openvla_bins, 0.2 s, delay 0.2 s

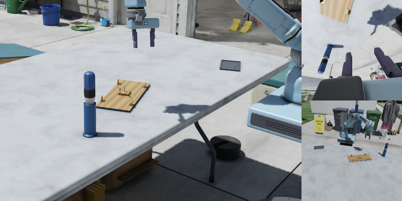R -47 -194 1641, 3 98 21, 94 -10 33, 50. Base. Camera 680, 4 -93 -37

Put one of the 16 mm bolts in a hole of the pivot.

144 126 148 122 133 128 40 128 128 128
